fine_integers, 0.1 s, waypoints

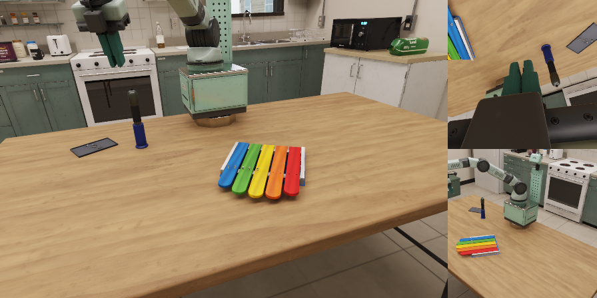R 465 -362 355, -29 11 -95, -36 -93 1, 6. Camera 1168 -337 431, -86 28 -43, 32 95 -4
46498,-36207,35506,-29963,5673,4841,605

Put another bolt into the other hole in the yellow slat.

50352,-28012,34506,-30029,5140,5116,6
